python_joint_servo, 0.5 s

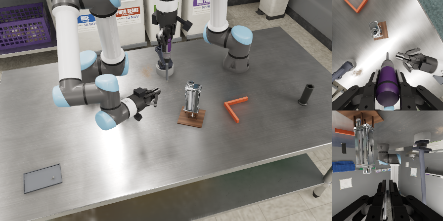R joints -7 13 110 50 43 12, 395 -151 221, -56 80 -20, -82 -57 0, 7. L joints 46 13 64 77 90 95, 362 -89 425, 0 0 -100, 75 -66 0, 32. Camera 1279 -348 1043, -67 19 -72, 27 96 -1
right.servo_j([-0.130, 0.235, 1.913, 0.867, 0.758, 0.210])
right.gripper.move(0.007)
left.servo_j([0.805, 0.223, 1.121, 1.345, 1.567, 1.656])
left.gripper.move(0.032)

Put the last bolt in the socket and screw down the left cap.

right.servo_j([-0.284, 0.206, 1.898, 1.077, 0.970, 0.288])
right.gripper.move(0.008)
left.servo_j([0.720, 0.107, 1.252, 1.363, 1.574, 1.017])
left.gripper.move(0.022)
